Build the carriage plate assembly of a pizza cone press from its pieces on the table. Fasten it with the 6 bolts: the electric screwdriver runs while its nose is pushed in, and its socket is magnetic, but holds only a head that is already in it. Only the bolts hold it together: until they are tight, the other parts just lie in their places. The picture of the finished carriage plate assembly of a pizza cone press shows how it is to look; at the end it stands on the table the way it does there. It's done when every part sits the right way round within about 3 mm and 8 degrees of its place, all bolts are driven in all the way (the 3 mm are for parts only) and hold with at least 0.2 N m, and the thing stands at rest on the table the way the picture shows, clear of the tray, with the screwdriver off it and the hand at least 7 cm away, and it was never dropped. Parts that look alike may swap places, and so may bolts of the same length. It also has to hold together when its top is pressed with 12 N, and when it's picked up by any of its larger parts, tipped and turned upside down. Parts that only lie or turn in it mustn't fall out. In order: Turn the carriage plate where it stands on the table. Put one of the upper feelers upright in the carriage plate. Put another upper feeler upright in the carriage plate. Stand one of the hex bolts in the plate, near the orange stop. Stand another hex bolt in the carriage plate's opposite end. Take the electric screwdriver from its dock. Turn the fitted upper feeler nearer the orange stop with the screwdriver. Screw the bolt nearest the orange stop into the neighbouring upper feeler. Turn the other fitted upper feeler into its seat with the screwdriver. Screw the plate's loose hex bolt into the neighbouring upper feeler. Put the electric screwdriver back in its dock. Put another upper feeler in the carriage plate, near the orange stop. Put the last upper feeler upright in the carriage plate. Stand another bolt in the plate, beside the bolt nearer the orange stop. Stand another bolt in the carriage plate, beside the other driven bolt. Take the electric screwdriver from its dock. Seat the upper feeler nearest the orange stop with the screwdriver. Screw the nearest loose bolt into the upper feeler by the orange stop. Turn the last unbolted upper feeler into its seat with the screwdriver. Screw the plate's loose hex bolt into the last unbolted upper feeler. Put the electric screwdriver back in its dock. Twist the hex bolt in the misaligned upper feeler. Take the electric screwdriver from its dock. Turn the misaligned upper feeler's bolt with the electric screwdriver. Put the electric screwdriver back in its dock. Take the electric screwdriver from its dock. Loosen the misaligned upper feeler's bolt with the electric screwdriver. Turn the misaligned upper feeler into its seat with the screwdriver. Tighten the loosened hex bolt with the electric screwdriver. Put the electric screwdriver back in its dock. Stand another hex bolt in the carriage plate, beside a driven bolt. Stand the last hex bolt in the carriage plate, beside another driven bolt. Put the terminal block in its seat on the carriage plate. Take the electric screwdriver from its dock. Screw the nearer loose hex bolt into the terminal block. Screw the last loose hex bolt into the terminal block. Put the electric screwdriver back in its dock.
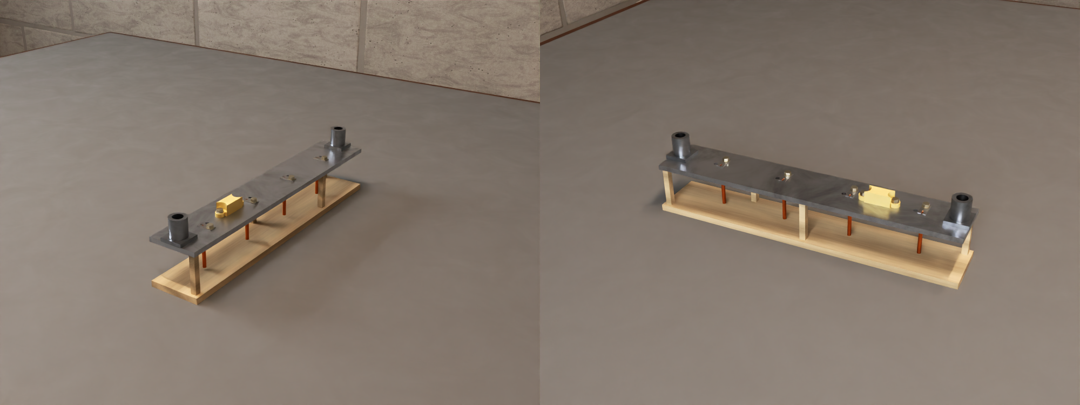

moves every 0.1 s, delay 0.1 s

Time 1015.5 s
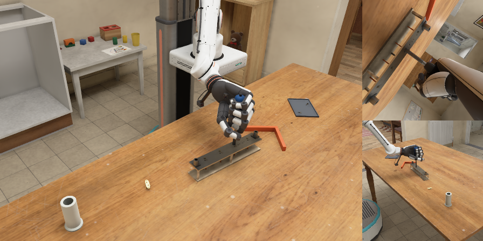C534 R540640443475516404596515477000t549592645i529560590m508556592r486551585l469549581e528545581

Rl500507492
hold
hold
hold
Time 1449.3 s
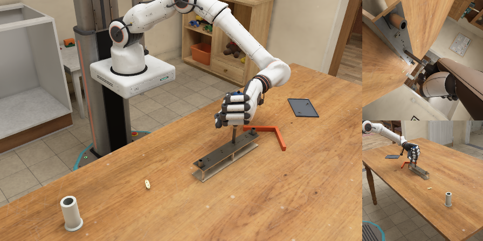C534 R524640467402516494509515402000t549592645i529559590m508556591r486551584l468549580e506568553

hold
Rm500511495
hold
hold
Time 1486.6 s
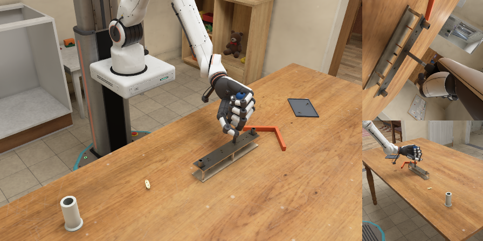C534 R538640448465517408593516468000t549592645i529560590m508556591r486551584l469549580e477539560

R508500497501482499500
R508500498501481499500i500500496
R509499499500481500500
R506499500500487500500
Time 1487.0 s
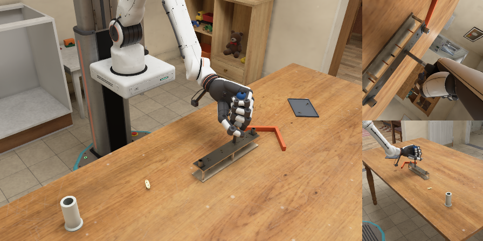C534 R545640447494517402599516497000t549592645i529560590m508556591r486551584l469549580e472538557

R502499500501494500500
hold
R499499500500499500500
hold
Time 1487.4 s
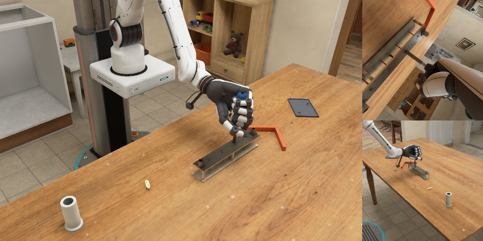C534 R547640446505517402598516508000t549592645i530559590m508556591r486551584l469549580e470538555

Rm499510495
R501499501500496500500
R506500501501489500500i499500496
R509500501501484501500
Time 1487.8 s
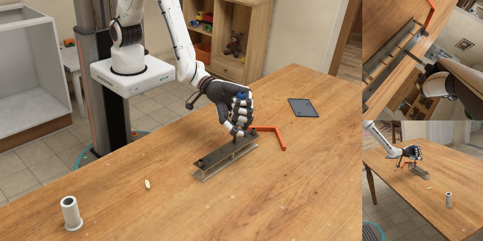C534 R548640447508516402598516510000t549592645i530559590m508556591r486551584l469549580e470538555

R509500502501482501500
R509500502501481500500
R508500503501481500500
R508500504500482500500
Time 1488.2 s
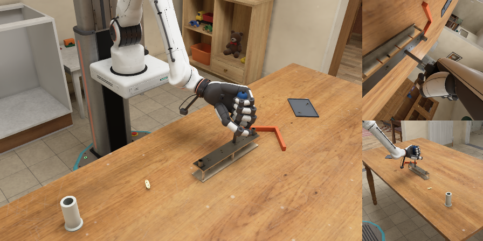C534 R552640447528517406594516531000t549592645i529559590m508556591r486551584l468549580e467539550

R508500504500482500500i500501496
R508500505501481500500r499511496
R508500505501481500500
R508500506500482501500
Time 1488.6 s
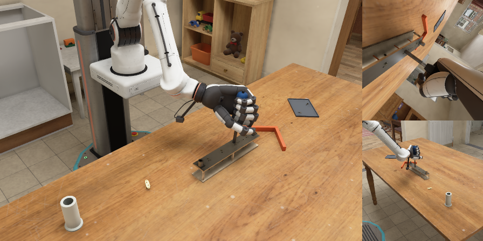C534 R558640450555517418580516558000t549592645i529559590m508556591r486551584l468549580e465543543

R507500507500482501500
R505500506500485500500
R502500503500492500500
hold
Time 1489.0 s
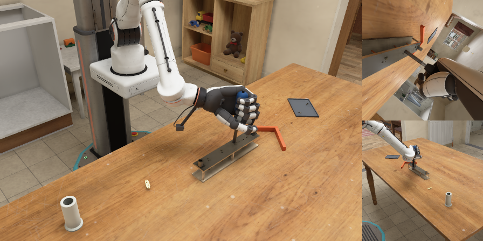C534 R562640454573517434564516575000t549592645i529560590m508556591r486551584l468549580e465548537

hold
hold
R499499501500498500500m500511496
R502499504500492500500
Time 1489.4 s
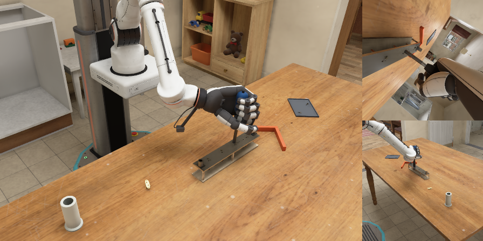C534 R562640454575517436562516577000t549592645i529560590m508556591r486551584l468549580e465548536

R505499507499486500500
R506499508500483500500
R506499508500482500500
R505499509500482500500
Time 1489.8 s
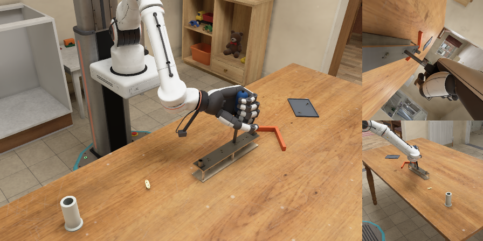C534 R565640457585517450548516586000t549592645i529560590m508556592r486551584l469549580e465553532

R504499509500482500500
R504499510500482500500r498511497
R503499510500482500500
R502499510499483500500
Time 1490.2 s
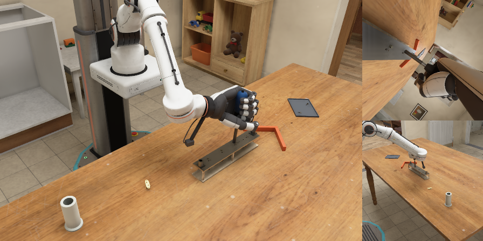C534 R567640461594517471526516595000t549592645i529560590m508556592r486551584l469549580e468562525

R502499510500483500500
R501500510500482500500m499510495
R501500510500483500500
R500500507500490500500
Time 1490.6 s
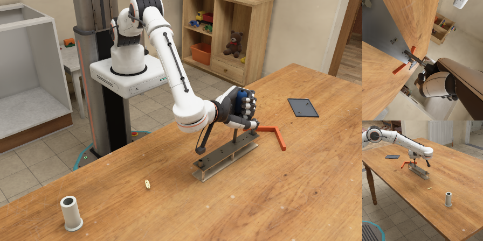C534 R568640467599517497500516599000t549592645i529560590m508556592r486551585l469549580e472574519

Rl500507492
hold
hold
Ri499500495m500510495
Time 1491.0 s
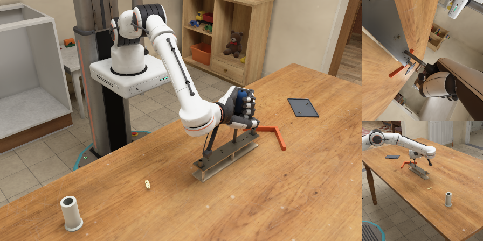C534 R568640470598517509488516598000t549592645i529560590m508556592r486551585l468549580e473579518

hold
Rr498510496
Ri500500495
hold
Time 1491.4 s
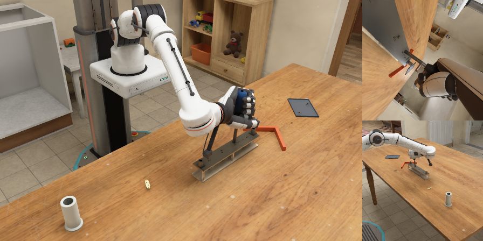C534 R568640470598517509488516598000t549592645i529559590m508556591r486551585l468549580e473579518

hold
Rr499511496l500506491
hold
hold
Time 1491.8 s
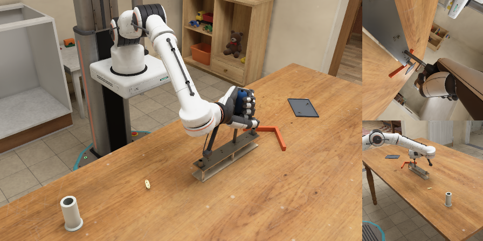C534 R568640470598517509488516598000t549592645i529559590m508556591r486551584l468549580e473579518

R499498501
R499497501i500501496l500507491
R499495501
R499493500
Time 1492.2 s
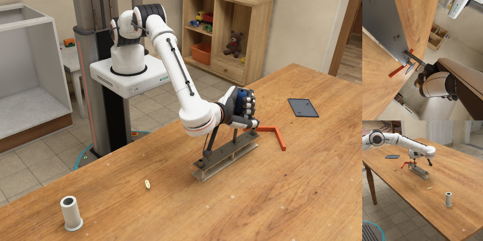C534 R568640470598516509488516598000t549592645i529559590m508556591r486551584l468549580e473579518

R499493500
R499495500
R499497501
hold
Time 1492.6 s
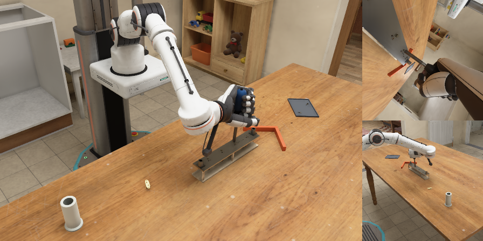C534 R567639470598516509488516598000t549592645i529559590m508556591r486551584l468549580e473578518

R500498501500500502500
hold
Rl501507491
hold
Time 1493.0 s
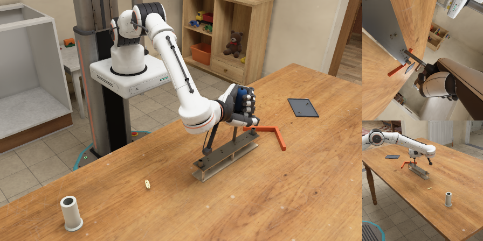C534 R568638470598517509488516598000t549592645i529559590m508556591r486551584l468549580e473578518

hold
R499498499500502501500i499501496l500507491
R499498497500506501500
R499498495499510501500
R499498494499512501500
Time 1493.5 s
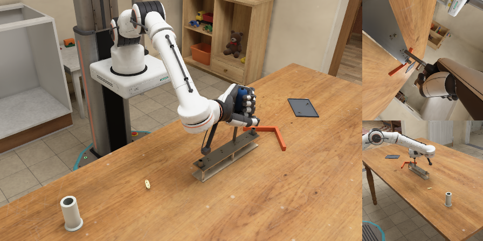C534 R568638469598517505492516598000t549592645i529559590m508556591r486551584l469549580e472576519

R498498494500513501500m499511496
R497498493500514501500
R496498493500515501500
R495498494500514501500
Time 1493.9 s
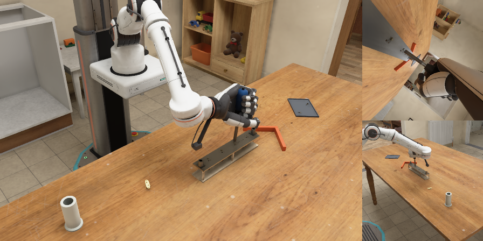C534 R568638464598516485512516598000t549592645i529559590m508556591r486551584l469549580e469566523

R495498494500514501500i500501496
R495497494500514501500
R495498495500514501500
R495498495500514501500
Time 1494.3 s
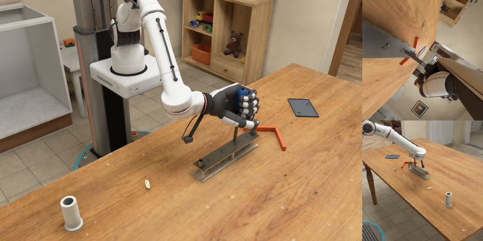C534 R566638460592516465533517593000t549592645i529559590m508556592r486551584l469549580e466558528

R495498496500514501500
R495498496500514501500
R494499496500513501500
R494499496500511501500
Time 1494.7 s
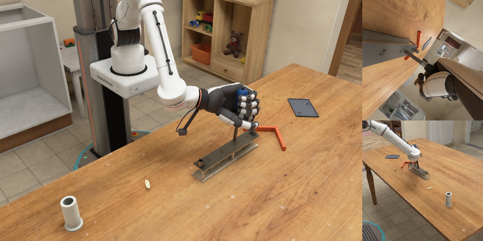C534 R564638456583515446552517584000t549592645i529559590m508556592r486551584l469549580e465551534

R496499498501508501500
R498499500501504501500
R499498500
hold
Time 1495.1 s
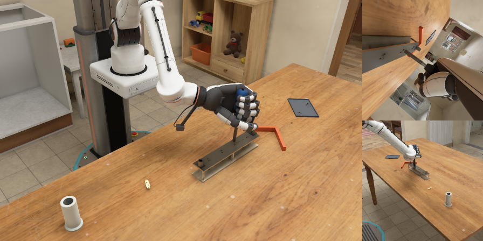C534 R562638454575516436562517577000t549592645i529559590m508556592r486551584l469549580e464547537

Rm500510495
R499499501501500500500
hold
hold
Rl499507491
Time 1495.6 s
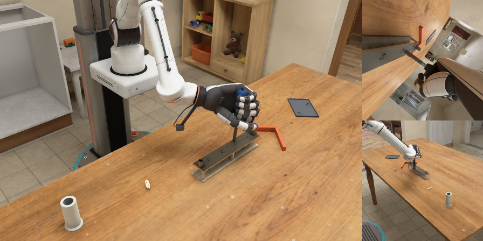C534 R562638454575516436562517577000t549592645i529559590m508556591r486551584l469549580e464548537

R499499500501502501500
R498499499501506501500
R496498498500509500500
R495497497500512500500i500501497l500507491
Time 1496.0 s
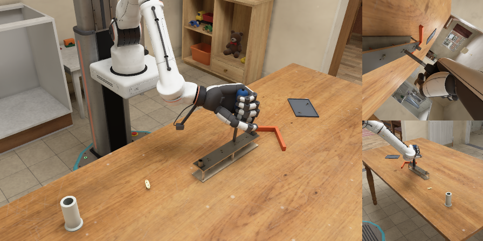C534 R562639453573516433565517574000t549592645i529559590m508556591r486551584l468549580e464547538

R493497497501513500500m499510495
R492498497501514500500
R492498497500515501500
R492498498500514501500
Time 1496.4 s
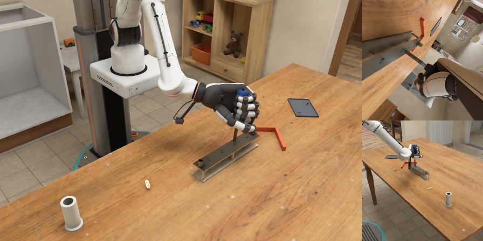C534 R559638451559515421578516561000t549592645i529560590m508556591r486551584l468549580e464543543

R492498499500514500500r498510496
R492498499501514500500
R492498499501515501500
R492498499500515501500m499511496
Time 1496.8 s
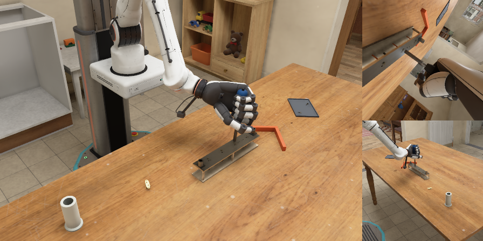C534 R555638449541515410589516543000t549592645i529559590m508556591r486551584l468549580e465539549

R491498500500514500500
R491499500501514500500l501507491
R492499501501514500500
R492499502500513500500
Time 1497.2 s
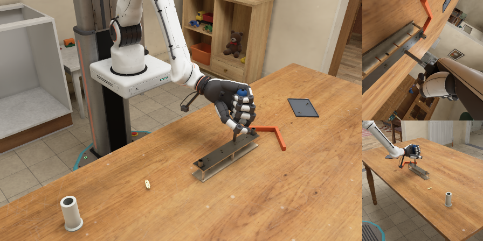C534 R551638447523515404595517525000t549592645i529560590m507556591r486551584l468549580e467537554

R493499502500509500500i500500496l500507491
R496499502501505500500
R498498501501503500500m500510495
Rr498511497
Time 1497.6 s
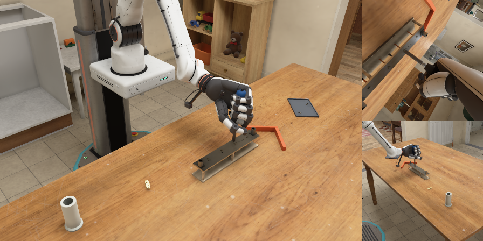C534 R547639447507516401598517510000t549592645i529559590m507556592r486551584l468549580e469537556

hold
hold
hold
R499498500501502499500
R498498500501504499500r499511496
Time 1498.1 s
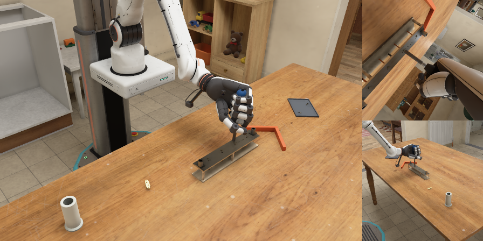C534 R547638447506515401598517508000t549592645i530559590m508556591r486551584l468549580e469537556

R496499501500507500500i499501496
R494499501500511500500
R493499502501513500500
R492498503501514500500
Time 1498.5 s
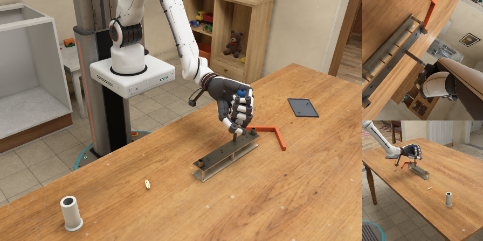C534 R545638447495515401599516498000t549592645i529559590m508556591r486551584l469549580e471537558

R491499504500515500500
R491499503500515500500
R492499504500514500500
R493499504500514500500
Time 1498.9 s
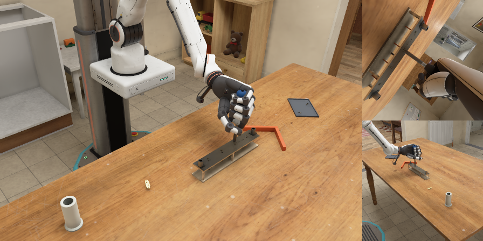C534 R541638448477515404597516480000t549592645i529559590m508556591r486551584l469549580e475538560

R493499505500515500500
R493499505501515500500
R492499505501515500500i500501496
R492498504500515500500
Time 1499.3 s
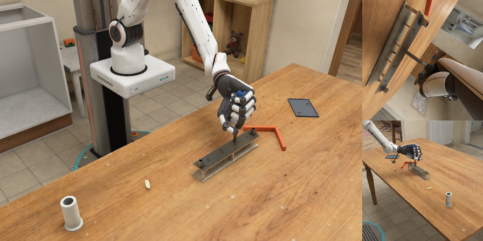C534 R537639449455515412589516458000t549592645i529559590m508556591r486551584l469549580e480540561

R493498505500514500500
R494498505500513500500m500511496
R495498504500510499500
R497499503500507499500
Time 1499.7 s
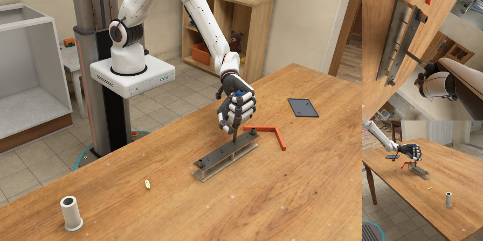C534 R533638451438515423579516440000t549592645i529559590m508556591r486551584l469549580e486543561

R498498502500504500500
Rm499511496
hold
hold
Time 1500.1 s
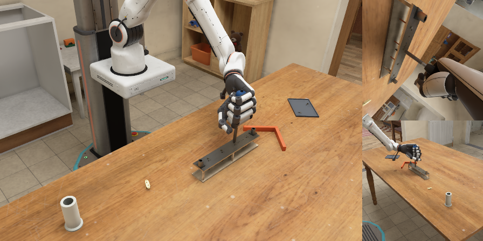C534 R532638452433515427574516435000t549592645i529559590m508556591r486551584l469549580e487544561

hold
R499499501501501498500
R499499502501503498500
R498498503500505499500
R497498505500508499500
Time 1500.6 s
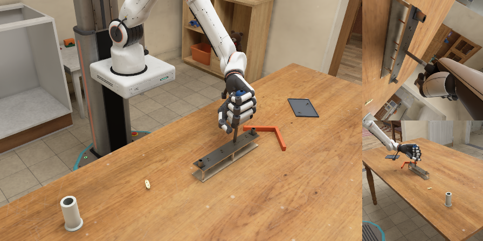C534 R531638453432515428573516434000t549592645i529559590m508556592r486551584l469549580e488544561

R495497506500511499500
R495497507501512500500
R496498507501513500500
R496499508500513499500
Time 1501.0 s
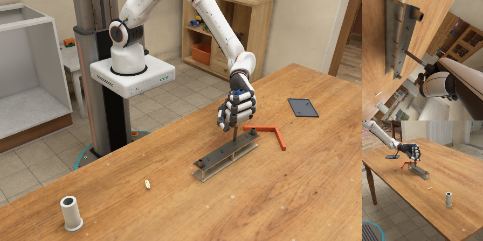C534 R529638456421516441561516422000t549592645i529559590m508556592r486551584l469549580e491547561

R496500508500513499500
R497500508500513499500m500510495
R497500507501513499500r498510496
R498499507501513500500l500507492
